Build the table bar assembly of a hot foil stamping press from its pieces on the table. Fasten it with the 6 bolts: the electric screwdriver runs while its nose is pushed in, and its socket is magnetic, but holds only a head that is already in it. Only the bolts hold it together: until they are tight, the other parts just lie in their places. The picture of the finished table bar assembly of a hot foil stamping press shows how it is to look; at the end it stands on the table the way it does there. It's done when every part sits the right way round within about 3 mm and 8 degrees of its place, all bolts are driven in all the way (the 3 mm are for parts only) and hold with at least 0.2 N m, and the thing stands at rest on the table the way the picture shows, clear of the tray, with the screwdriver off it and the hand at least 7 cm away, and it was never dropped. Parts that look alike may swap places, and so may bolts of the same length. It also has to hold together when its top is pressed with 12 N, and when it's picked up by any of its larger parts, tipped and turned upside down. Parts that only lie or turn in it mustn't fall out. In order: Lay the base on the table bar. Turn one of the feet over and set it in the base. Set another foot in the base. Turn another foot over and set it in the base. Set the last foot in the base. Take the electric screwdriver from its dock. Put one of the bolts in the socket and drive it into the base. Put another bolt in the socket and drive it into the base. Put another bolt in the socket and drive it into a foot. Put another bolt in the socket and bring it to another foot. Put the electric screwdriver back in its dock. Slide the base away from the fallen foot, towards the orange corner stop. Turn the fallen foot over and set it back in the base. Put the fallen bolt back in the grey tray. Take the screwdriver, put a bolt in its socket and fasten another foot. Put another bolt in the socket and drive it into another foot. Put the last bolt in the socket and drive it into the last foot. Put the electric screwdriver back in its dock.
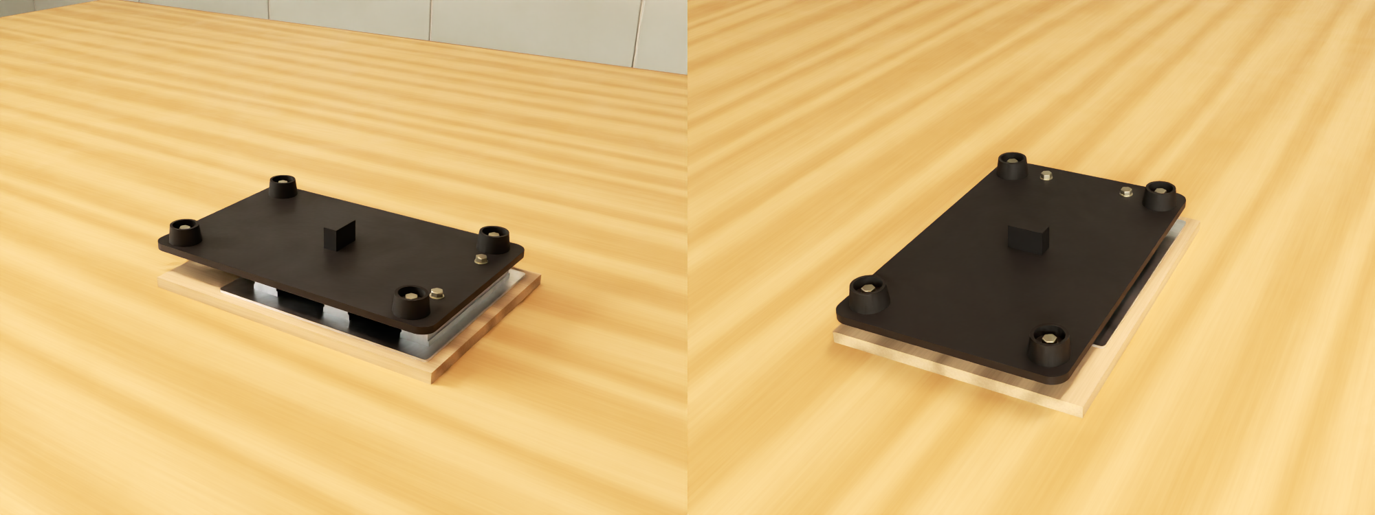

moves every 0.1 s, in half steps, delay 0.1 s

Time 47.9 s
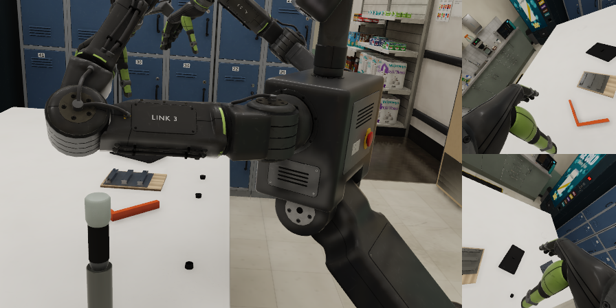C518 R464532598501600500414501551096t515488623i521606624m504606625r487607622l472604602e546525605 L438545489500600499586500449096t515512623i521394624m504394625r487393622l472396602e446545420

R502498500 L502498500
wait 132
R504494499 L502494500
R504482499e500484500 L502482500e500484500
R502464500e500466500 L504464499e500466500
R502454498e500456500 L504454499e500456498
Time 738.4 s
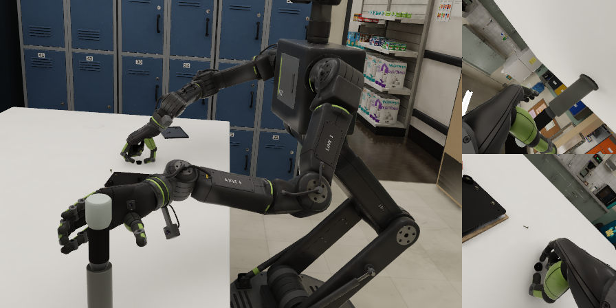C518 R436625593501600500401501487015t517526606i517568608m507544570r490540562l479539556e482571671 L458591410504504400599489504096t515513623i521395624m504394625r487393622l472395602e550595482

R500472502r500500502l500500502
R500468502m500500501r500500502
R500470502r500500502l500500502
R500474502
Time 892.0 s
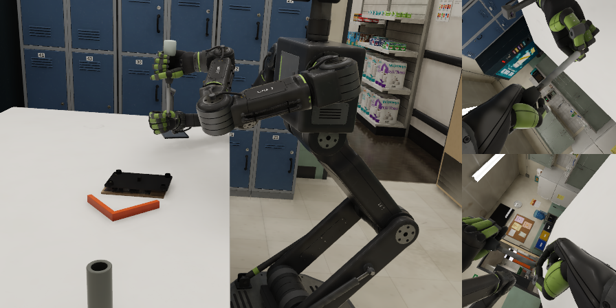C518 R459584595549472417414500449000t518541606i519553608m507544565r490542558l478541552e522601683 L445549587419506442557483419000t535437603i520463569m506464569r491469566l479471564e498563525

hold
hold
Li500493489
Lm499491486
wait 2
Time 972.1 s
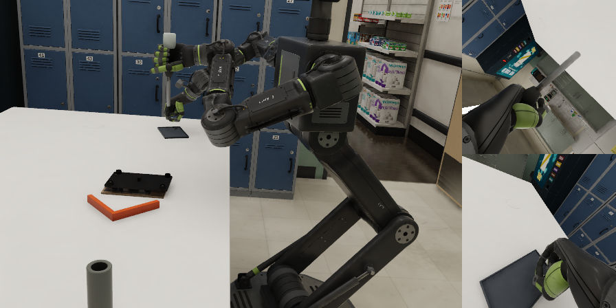C518 R448616692486598489423496563000t518541605i519553607m507544565r489543557l478542552e532536719 L444544586419506442557484419000t535436603i520463568m505464569r491469565l479471564e501572531

R474494443
R476494443
R478496447
R484498456
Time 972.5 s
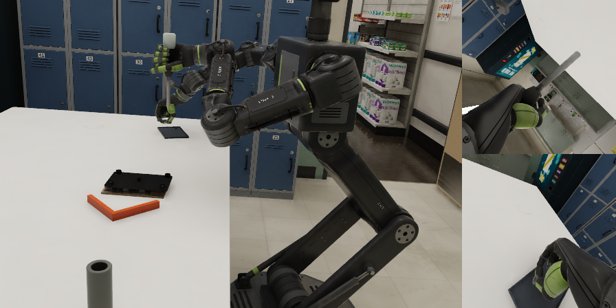C518 R441615679486598489423496563000t518541605i519553607m507544565r489543557l478542552e524546716 L444544586419506442557484419000t535436603i520463568m505464569r491469565l479471564e501572531

R489496467 Lr500489486
R495494482e487504494
Lm501491488
hold
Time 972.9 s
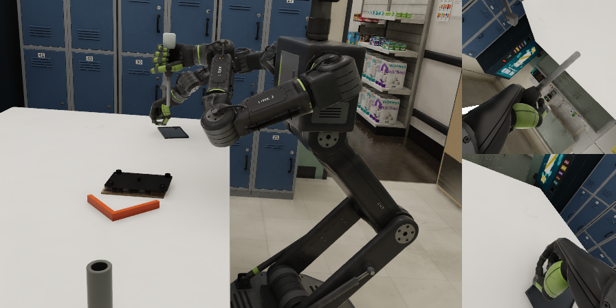C518 R438615672486598489423496563000t518541605i519553607m507544565r489543557l478542552e519551714 L444544586419506442557484419000t535436603i520463568m505464569r491469565l479471564e501572531

hold
R502498498
Lm500491488
Lr499489486
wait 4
Lm499491488
hold
Lr498489486
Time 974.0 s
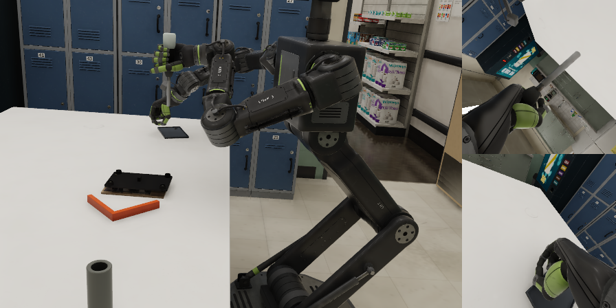C518 R438615672486598489423496563000t518541605i519553607m507544565r489543557l478542552e518551714 L444544586419506442557484419000t535436603i520463568m506464569r491469565l479471564e501572531

hold
hold
hold
hold
hold
Lm500491487r499489486
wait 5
Lm501491488
Lr500489486
hold
Lm500491488
Ll499488485
R505498503t501506498i501495498r500500501l501499501
R510498515t502513493i503489493m500500501r500499501
R516500528t503519487i504483488m499500500
R522504539t503520485i504482486m500501499r500501499l500501499 Lr499489486
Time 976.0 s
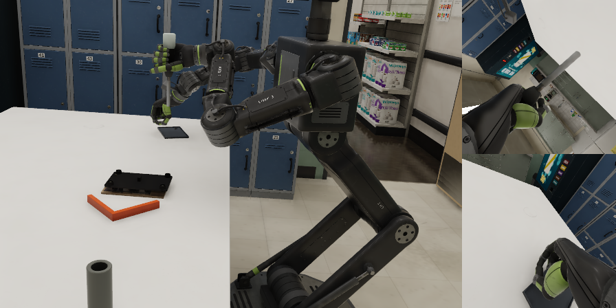C518 R439615675486598489423496563000t518542605i519552606m507544565r490542558l479541553e520550714 L444544586419506442557484419000t535436603i520463568m506464569r491469565l479470564e501572531

R525506547t503520485m500501498r500501498
R528504553r500501498l500501498 Li501492491l499489484
R530502556
R532502556t503520485
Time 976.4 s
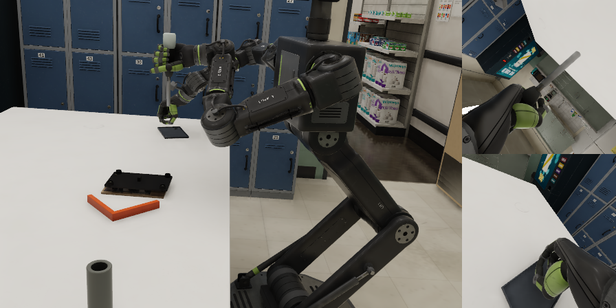C518 R444617686486598489423496563000t518542605i520552606m507545563r490543557l478542551e527542718 L444544586419506442556484419000t535436603i520462569m506464569r491469565l479470564e501572531

R530502556 Lm499491488
R530504552
R527506545i504481486 Lr498489486
R519512532m500500499
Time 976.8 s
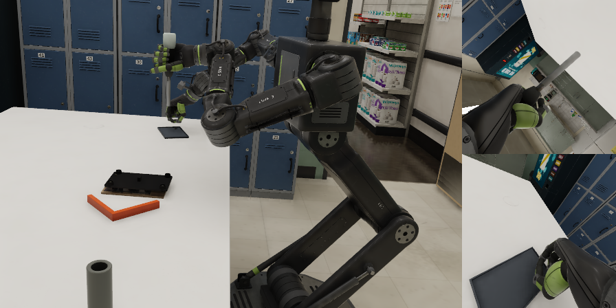C518 R451618699486598489423496563000t518542606i519552607m507545563r490543556l478542551e535531720 L444544586419506442557484419000t535436603i520462569m505464569r491469565l478470564e501572531

R512518516 Li501493490m500491488
R507522505t503521485
R502518500t503520485i504482486
Rt502512491i502490492m500499504r500499502l501499502
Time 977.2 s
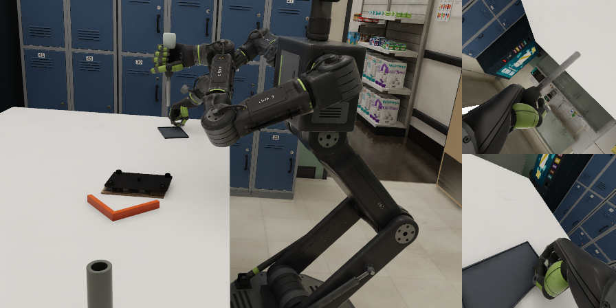C518 R453623701486598489423496563000t518542606i519552607m507545562r490543556l478542551e535532720 L444544586419506442557484419000t535436603i520462569m505464569r491469565l478470564e501572531

R502492500t500499498i500502499m500499509r500497504l501497504
R502478500t500491501i499509501m500500508r500498506l501498507 Lr499489485
R504474499m500500506
R504482499i499506501m499500504l500500503
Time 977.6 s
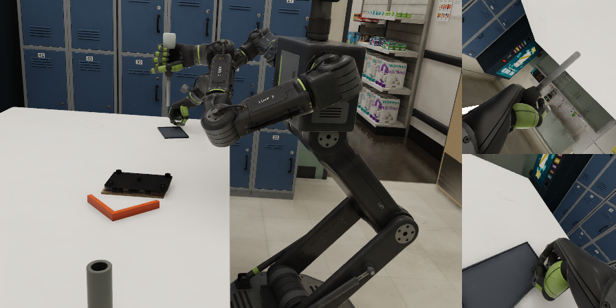C518 R453620701486598489423496564001t518536606i519559608m507544571r490540562l479539558e535530720 L444544586419506442557484419000t535436603i520463569m505464569r491469565l478470564e501572531

Rt500497500r500500502l500500502
Rr500500502
Rr500500502 Lr500489485
Rr500500502 Lm501491488l499489483
hold
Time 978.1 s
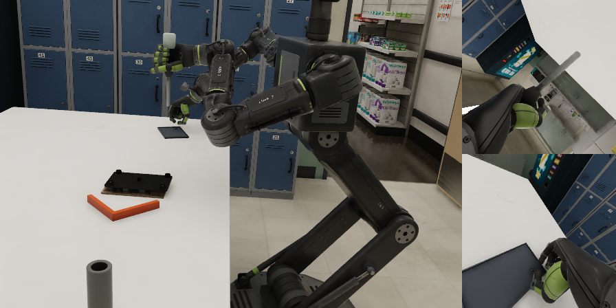C518 R453620702486598489423496563005t518533606i518561608m506544574r490540565l479539559e536530720 L444544586419506442557484419000t535436603i520463569m505464569r491469565l478470564e501572531

R502496498500498500500
R499486496502490498500t500501500 Li501493489
R495472497505482495500t500501500 Lm500491488
R493460495507474495500t500503499i500497499m500500499r500500499l500500499
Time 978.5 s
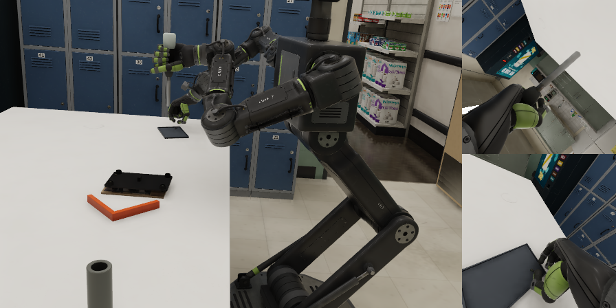C518 R452617701489599490418497558004t518533606i518561608m506544574r490540566l479539560e536529719 L444544586419506442557484419000t535436603i520463568m506464569r491469565l478471564e501572531

R493450495507468493500t500505498i500495498m501500497r500500497l500500497 Lr499489486
R493442493509464493500t501509496i502491496
R493440493511460492500t501510495i502491495m500500497r500500497l501500497
R493446495509462495500t501506497i501494497m500500497r500500497l501501498
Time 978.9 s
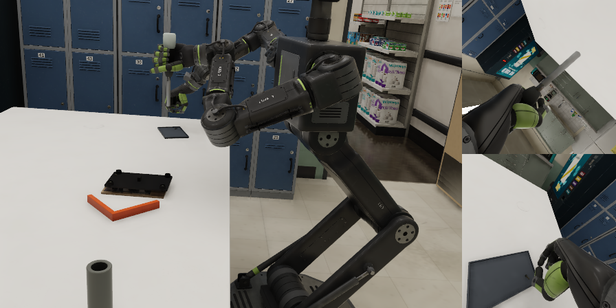C518 R451607700495600494407498537000t518540603i520554605m507544571r490540563l479539557e538524719 L444544586419506442557484419000t535436603i520463568m506464569r491469565l478471564e501572531

R493454495507468495500t499494503i498506504m500500504r500500502l500500502
R495464495508476497500m500500502r500500502l500499504 Lm499491488
R497474496506482499500m500500502r500500502
R502484498504490499500m500500502r500500502
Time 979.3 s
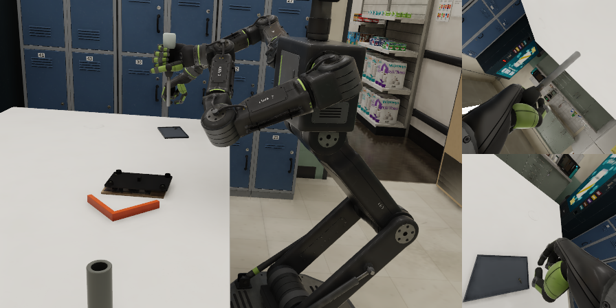C518 R449598700499600499401500516000t518536605i518558608m507544572r490540564l479539559e540519718 L444544586419506442557484419000t535436603i520463568m505464569r491469565l478471564e501572531

Rr500500502 Lr498489486
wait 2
R502498498 Li501493490
hold
Lm500491488r499489486
Ll500488484
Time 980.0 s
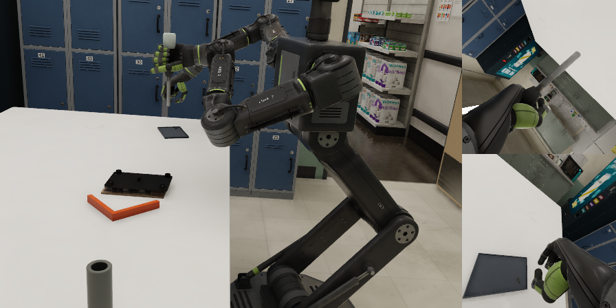C518 R449598700500600500401500513001t517535606i518559608m507544574r490540566l479539560e540518718 L444544586419506442557484419000t535436603i520463568m506464569r491469565l479471564e501572531

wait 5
Lm501491488
Lr500489486
Ll499489484
hold
hold
R504502499498502500500
R506512499496510501500 Lm500491489r499489486
R508520501494520503500
R510526503493526505500
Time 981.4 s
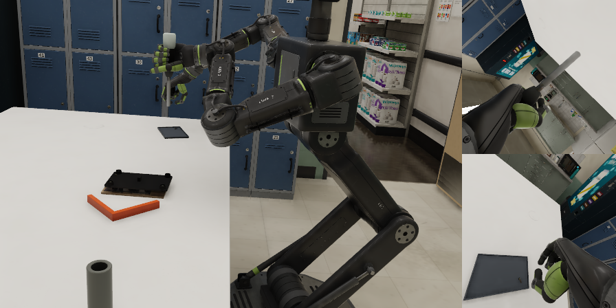C518 R450600700499600498402500519001t517535606i518559608m507544574r490540566l479539560e540518718 L444544586419506442557484419000t535436603i520463568m506464569r491469565l479471564e501572531

R513532504491532505500 Lm499491488
R517538506489536508500
R517540504489536508500
R515536504491532507500 Ll499489484
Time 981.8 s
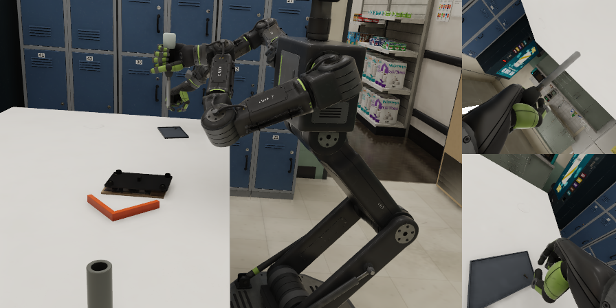C518 R452608701493599491409498542001t517535606i518559608m507544574r490540566l479539560e540522719 L444544586419506442556484419000t535436603i520463568m505464569r491469565l479471564e501572531

R513530504493528507500 Lr498489486
R510522503495522507500
R506514501499514504500
hold
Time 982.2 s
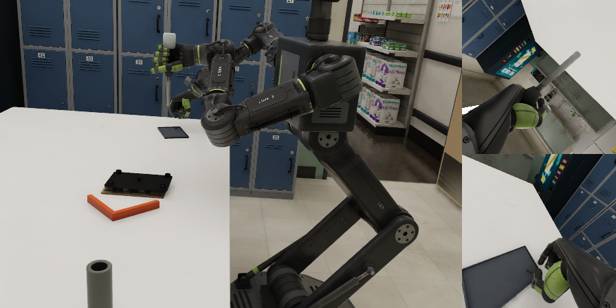C518 R454615702486598489420496560001t517535606i518559608m507544574r490540566l479539560e538526720 L444544586419506442556484419000t535436603i520463568m505464569r491469565l478471564e501572531

R502498498500502500500
Lm500491488
hold
Lr499489486
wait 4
Lm501491488
R502504500 Lr500488486
R498522498500498500500
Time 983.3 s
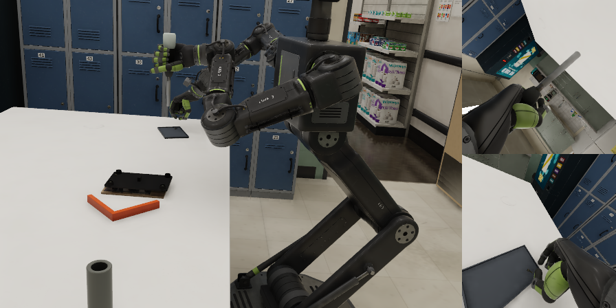C518 R454615702486598489420496560001t517535606i518559608m507544574r490540566l479539560e538526720 L444544586419506442557484419000t535436603i520463568m506464569r491469565l478471564e501572531

R495536497500496500500
R495534495500496500500 Lm500491488
R497526496500496500500
R500520498
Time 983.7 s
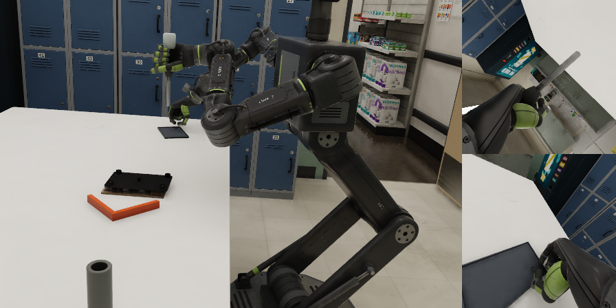C518 R453622701487598488419496558001t517535606i518559608m507544574r490540566l479539560e535531720 L444544586419506442556484419000t535436603i520463568m506464569r491469565l479471564e501572531

R502516500 Lr499489486
hold
hold
R504500497 Lm499491488
